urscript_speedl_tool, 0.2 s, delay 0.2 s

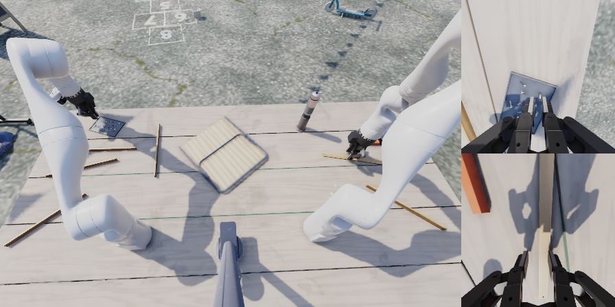R 535 775 483, 0 100 0, -17 0 -99, 32. L -663 750 683, 7 100 0, -3 0 100, 11. Camera 811, 0 85 52, 100 0 0

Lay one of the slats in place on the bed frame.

speedl(in_tool([-0.007, 0.017, 0.017, 0.00, 0.00, 0.00]), a=5) # right
rq_move(161) # right
speedl(in_tool([0.000, 0.000, 0.000, 0.00, 0.00, 0.00]), a=5) # left
rq_move(223) # left
